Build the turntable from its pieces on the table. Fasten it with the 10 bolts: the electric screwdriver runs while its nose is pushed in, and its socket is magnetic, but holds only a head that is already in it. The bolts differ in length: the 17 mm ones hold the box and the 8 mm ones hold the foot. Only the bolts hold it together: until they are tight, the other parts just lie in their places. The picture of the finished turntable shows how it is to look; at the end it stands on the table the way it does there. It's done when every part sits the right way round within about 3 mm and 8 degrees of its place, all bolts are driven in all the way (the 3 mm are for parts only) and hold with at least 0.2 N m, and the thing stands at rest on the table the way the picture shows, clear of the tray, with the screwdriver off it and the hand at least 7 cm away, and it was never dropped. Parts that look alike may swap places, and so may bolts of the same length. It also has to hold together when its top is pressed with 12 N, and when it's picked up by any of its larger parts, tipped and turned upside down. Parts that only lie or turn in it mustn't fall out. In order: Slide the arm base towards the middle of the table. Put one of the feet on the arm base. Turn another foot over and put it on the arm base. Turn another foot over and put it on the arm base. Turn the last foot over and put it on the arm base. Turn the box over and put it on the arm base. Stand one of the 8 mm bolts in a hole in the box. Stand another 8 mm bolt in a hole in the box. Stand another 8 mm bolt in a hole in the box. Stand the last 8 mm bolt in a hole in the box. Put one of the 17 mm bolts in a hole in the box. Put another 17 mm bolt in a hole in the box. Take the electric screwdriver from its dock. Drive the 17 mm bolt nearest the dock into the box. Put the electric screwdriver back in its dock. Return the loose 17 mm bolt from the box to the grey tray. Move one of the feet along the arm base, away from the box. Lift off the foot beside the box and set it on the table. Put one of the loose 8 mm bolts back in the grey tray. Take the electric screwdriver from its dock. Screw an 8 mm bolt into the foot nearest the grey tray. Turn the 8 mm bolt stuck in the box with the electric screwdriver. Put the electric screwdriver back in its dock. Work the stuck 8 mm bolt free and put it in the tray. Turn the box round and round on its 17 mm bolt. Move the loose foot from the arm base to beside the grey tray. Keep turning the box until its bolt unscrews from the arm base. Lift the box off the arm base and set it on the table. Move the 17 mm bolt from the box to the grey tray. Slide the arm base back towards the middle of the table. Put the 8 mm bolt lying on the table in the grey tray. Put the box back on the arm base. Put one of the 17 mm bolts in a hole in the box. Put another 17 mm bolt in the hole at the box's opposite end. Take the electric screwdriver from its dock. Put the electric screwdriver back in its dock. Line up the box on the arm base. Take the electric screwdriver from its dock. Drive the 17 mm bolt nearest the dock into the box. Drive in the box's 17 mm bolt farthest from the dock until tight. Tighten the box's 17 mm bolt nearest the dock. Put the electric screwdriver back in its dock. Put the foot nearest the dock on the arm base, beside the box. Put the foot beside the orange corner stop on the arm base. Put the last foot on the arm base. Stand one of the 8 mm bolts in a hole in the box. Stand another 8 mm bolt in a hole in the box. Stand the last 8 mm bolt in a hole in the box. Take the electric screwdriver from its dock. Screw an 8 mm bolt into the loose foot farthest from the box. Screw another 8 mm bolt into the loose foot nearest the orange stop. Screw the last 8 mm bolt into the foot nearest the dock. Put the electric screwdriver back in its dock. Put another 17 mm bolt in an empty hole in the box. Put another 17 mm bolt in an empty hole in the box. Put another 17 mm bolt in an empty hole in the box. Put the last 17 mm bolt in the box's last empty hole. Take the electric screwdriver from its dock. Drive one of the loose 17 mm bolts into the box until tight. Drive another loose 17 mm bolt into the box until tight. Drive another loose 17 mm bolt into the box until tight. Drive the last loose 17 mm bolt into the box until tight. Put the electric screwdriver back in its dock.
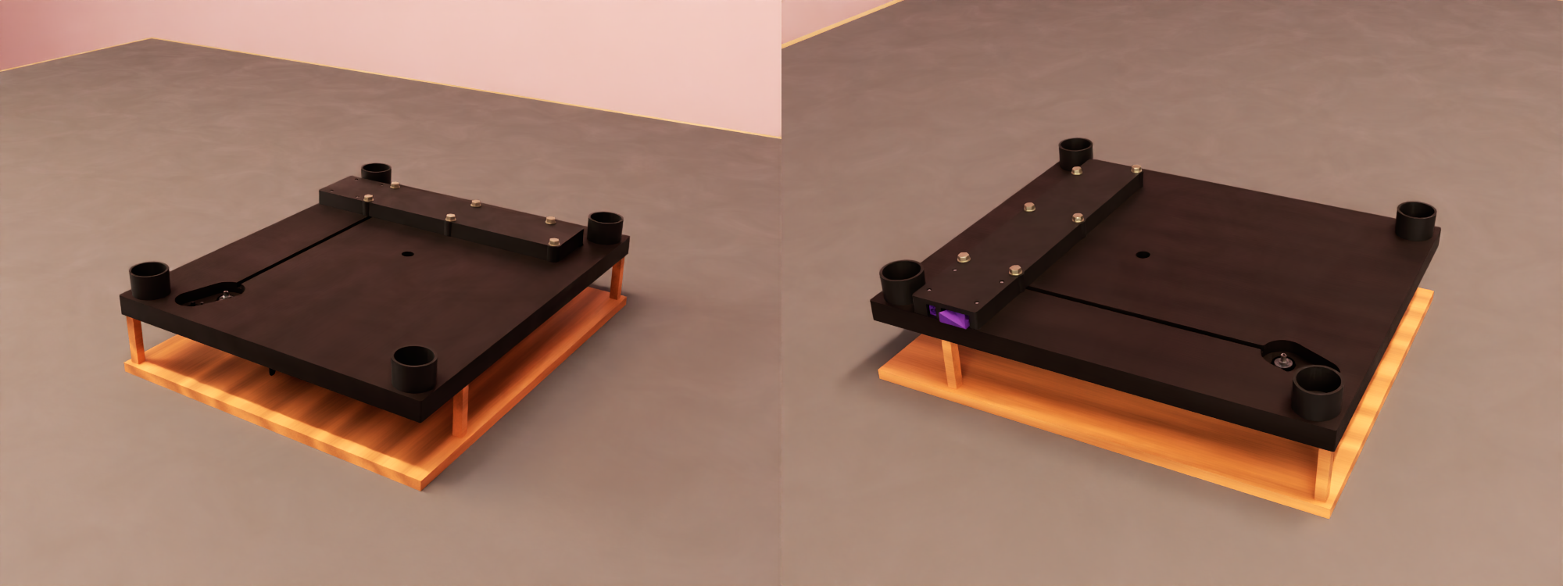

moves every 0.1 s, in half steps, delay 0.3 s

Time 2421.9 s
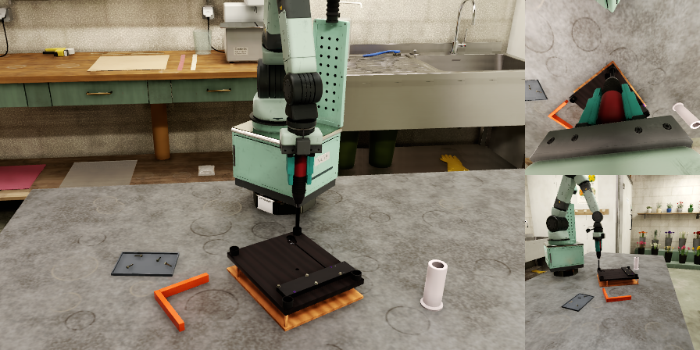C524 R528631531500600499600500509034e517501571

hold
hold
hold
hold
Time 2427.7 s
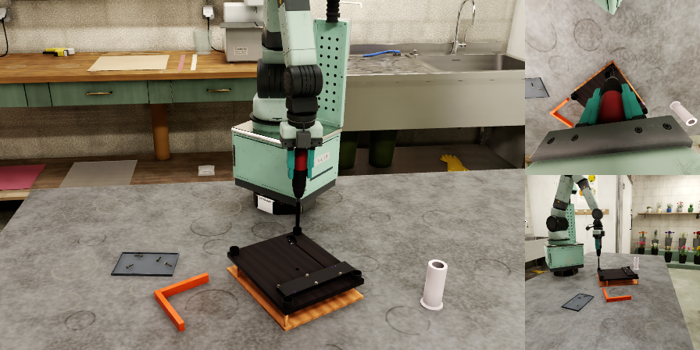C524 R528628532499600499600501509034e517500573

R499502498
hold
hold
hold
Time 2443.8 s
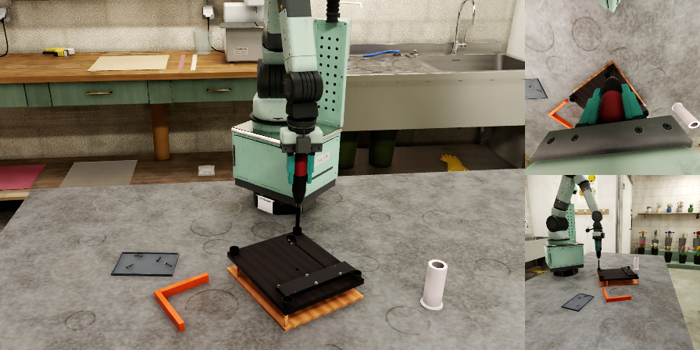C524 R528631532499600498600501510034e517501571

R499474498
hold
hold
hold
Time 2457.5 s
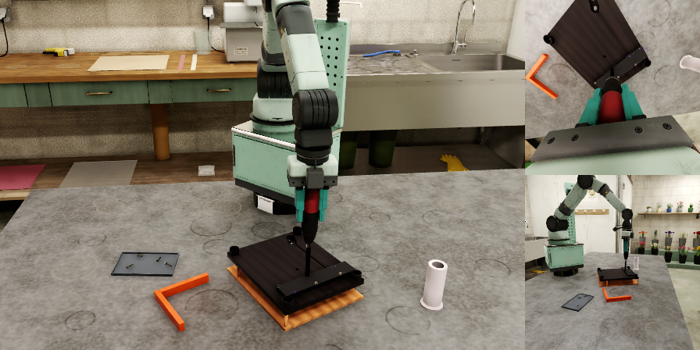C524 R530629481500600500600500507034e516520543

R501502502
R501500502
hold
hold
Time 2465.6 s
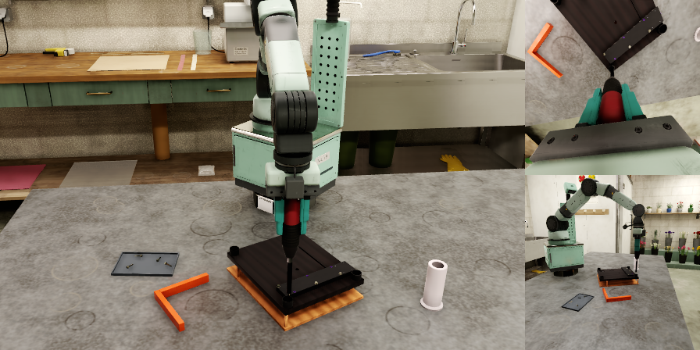C524 R519625459500600499600500507034e511532533

hold
hold
hold
hold
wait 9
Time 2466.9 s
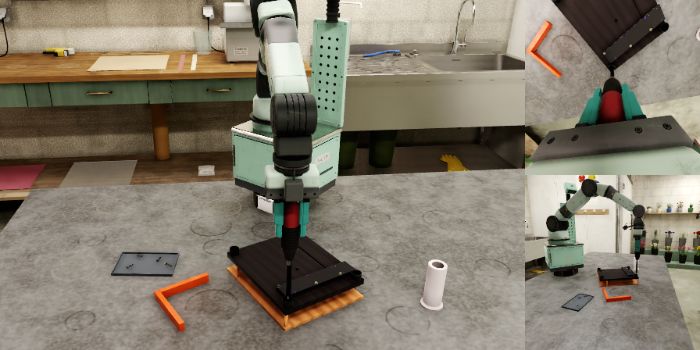C524 R519625459500600499600500507034e511531533

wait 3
R498504501
R498512501502502499500
R498514501
R498512501
R498510501
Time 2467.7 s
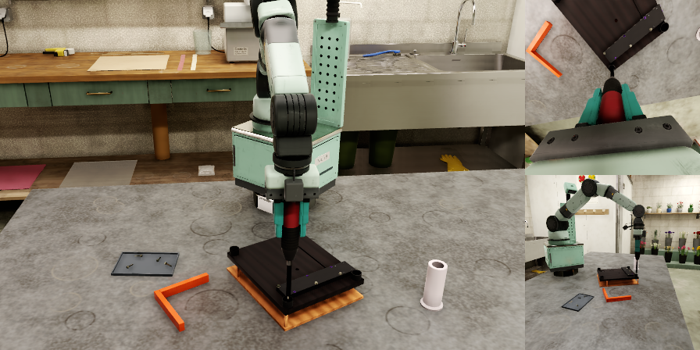C524 R519626459500600499600500507034e511532533

R500506500
R500502500
hold
hold
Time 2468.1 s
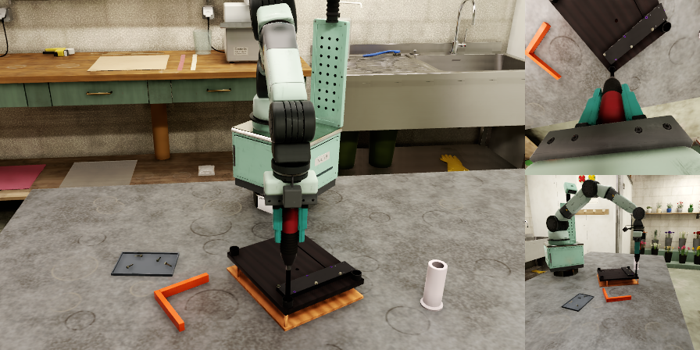C524 R518629459500600500600500506034e511533532

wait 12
R500500500
R500502500
R500504500
R500502500
R500500500
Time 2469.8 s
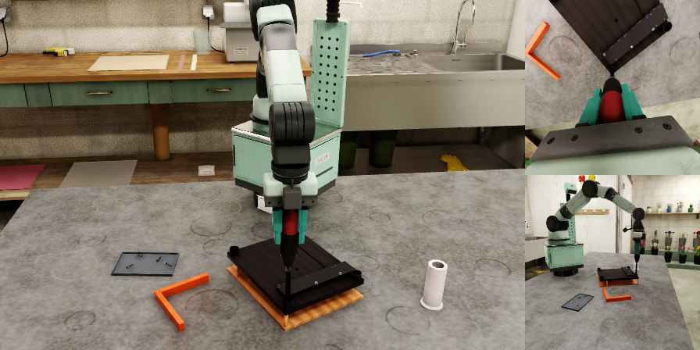C524 R518629459500600500600500506034e511533532

hold
hold
hold
hold
hold
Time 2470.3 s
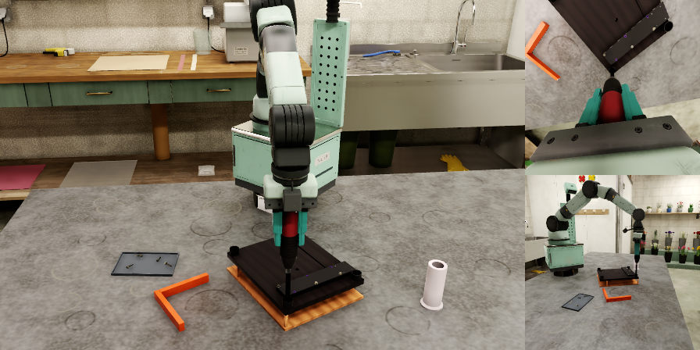C524 R518630459500600500600500506034e511534532

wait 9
R500498500498500501500
R500500500
hold
R500502500
R500504500
hold
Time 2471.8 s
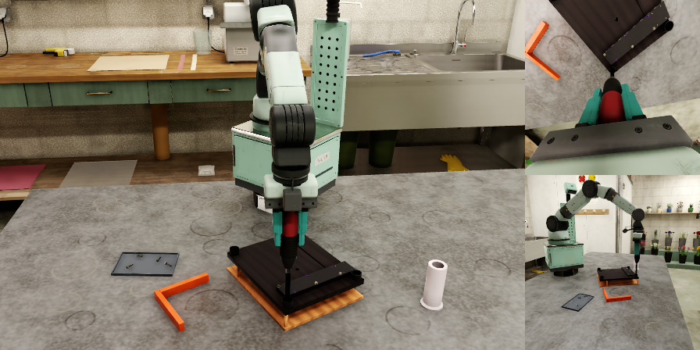C524 R518630459500600499600500506034e511533532

hold
hold
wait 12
R499504503
hold
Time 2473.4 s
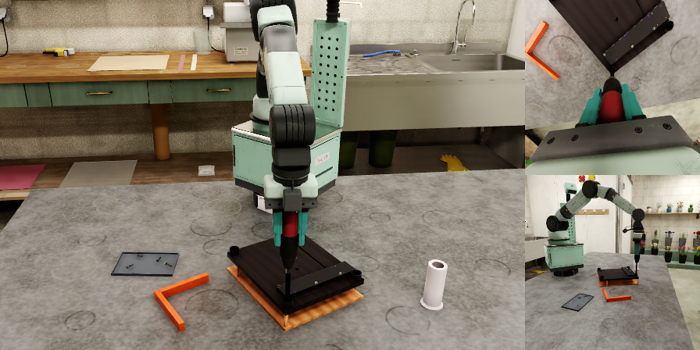C524 R518630459500600499600500506034e511533532

R498504501
hold
R499504498
R501504497
hold
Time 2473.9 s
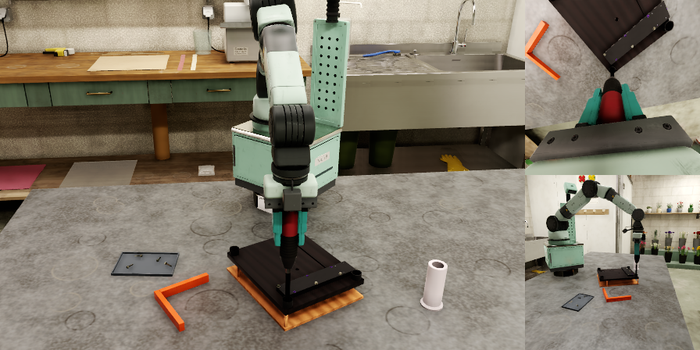C524 R518630459500600499600500506034e511533532

R503504501
R504504503
R502504503
R500504504
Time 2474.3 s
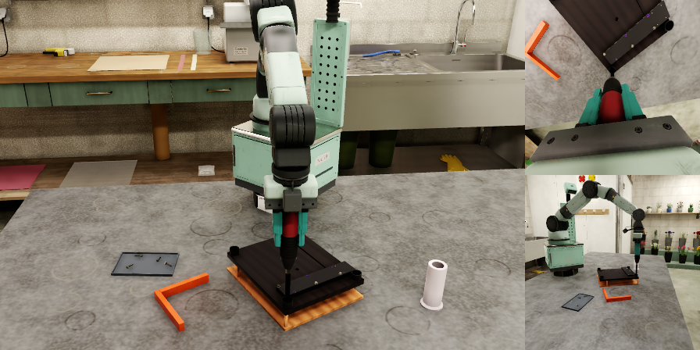C524 R518630459500600499600500506034e511534532

hold
R497504504
R497504502
R496504500
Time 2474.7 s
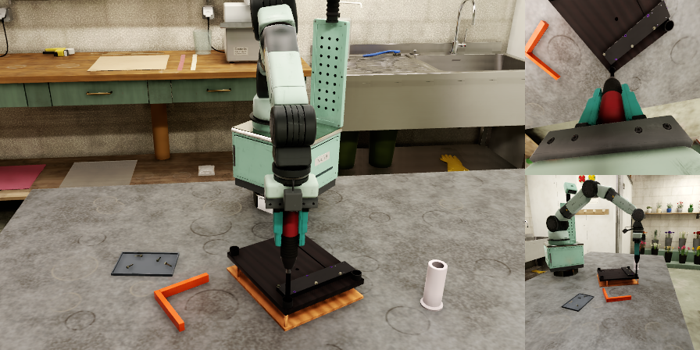C524 R518630459500600498600500506034e511533532

R496504497
R498504497
R501504497
R504504500
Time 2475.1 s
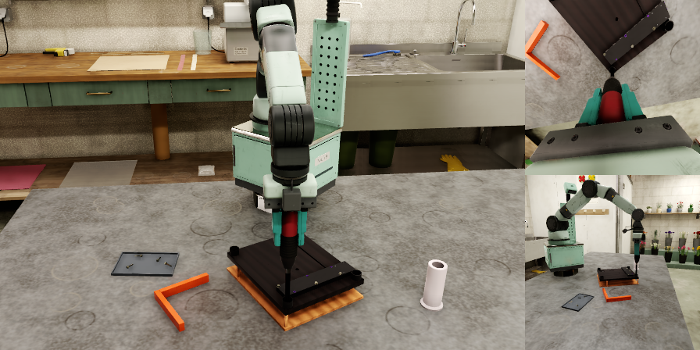C524 R518630459500600499600500506034e511533532

R505504502
R506504503
hold
R504502503
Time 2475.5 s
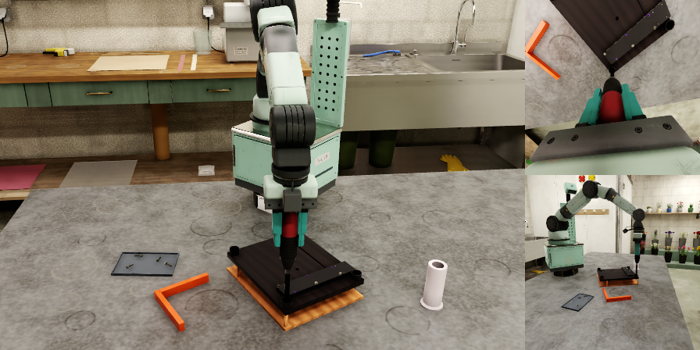C524 R518630459499600499600501506034e511534532

hold
hold
hold
hold
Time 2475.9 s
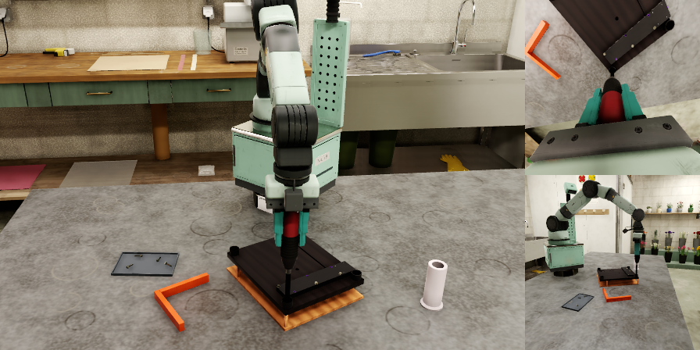C524 R519630459499600498600501506034e512533532

hold
hold
hold
hold
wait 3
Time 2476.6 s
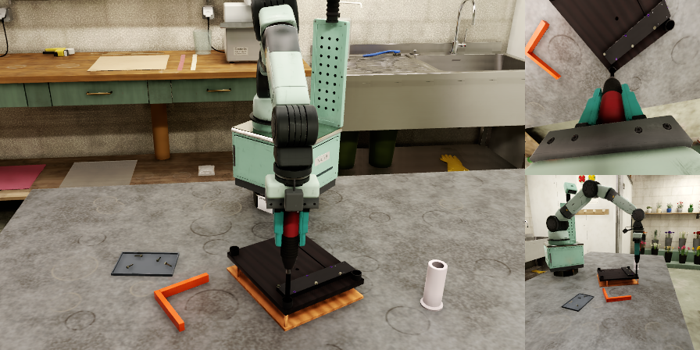C524 R519630459499600498600501506034e512533532

hold
hold
hold
hold
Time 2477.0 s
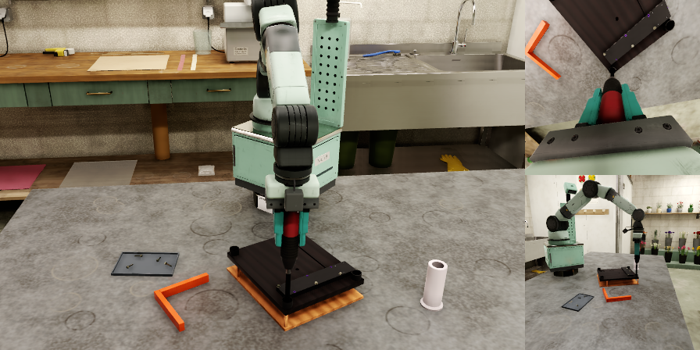C524 R519630459499600498600501506034e512533532

hold
hold
hold
hold
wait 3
